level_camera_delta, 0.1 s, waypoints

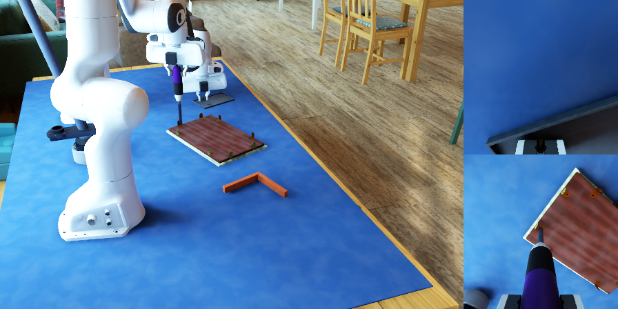R -197 540 1552, 0 100 1, 96 0 -26, 31. L -133 742 1818, 0 100 0, 97 0 24, 6. Camera 758, -1 49 87, 100 2 0

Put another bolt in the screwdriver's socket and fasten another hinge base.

R500501500501500500469 L500500500499500500494
